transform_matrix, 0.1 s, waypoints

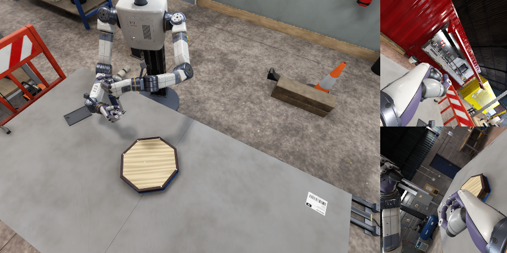R 660 -6 182, -24 95 19, 97 24 0, 0, tips 17 40 106, 19 52 109, 7 45 62, -10 43 56, -22 42 51. L 682 -42 434, -27 -96 7, -96 26 -14, 0, tips 36 -63 102, 20 -36 71, 5 -34 71, -9 -30 66, -21 -28 66. Base. Camera 1274 380 1048, -54 -1 -84, -9 99 5
right matrix: 0.046 0.970 -0.238 0.660 -0.188 0.243 0.952 -0.006 0.981 0.001 0.194 0.182; gripper: 0.000; thumb: 0.017 0.040 0.106; index: 0.019 0.052 0.109; middle: 0.007 0.045 0.062; ring: -0.010 0.043 0.056; little: -0.022 0.042 0.051
left matrix: -0.116 -0.957 -0.267 0.682 0.102 0.255 -0.961 -0.042 0.988 -0.138 0.068 0.434; gripper: 0.000; thumb: 0.036 -0.063 0.102; index: 0.020 -0.036 0.071; middle: 0.005 -0.034 0.071; ring: -0.009 -0.030 0.066; little: -0.021 -0.028 0.066
base: 0.000 0.000 0.000

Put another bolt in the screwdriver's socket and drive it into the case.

right matrix: 0.046 0.970 -0.238 0.660 -0.188 0.243 0.952 -0.006 0.981 0.001 0.193 0.182; thumb: 0.018 0.045 0.103; index: 0.020 0.048 0.106; middle: 0.007 0.044 0.063; little: -0.021 0.041 0.052
left matrix: -0.102 -0.934 -0.341 0.642 0.106 0.330 -0.938 -0.067 0.989 -0.132 0.066 0.451; thumb: 0.034 -0.066 0.101; index: 0.021 -0.043 0.056; middle: 0.006 -0.045 0.056; ring: -0.010 -0.042 0.056; little: -0.022 -0.041 0.047
base: 0.000 0.001 0.000
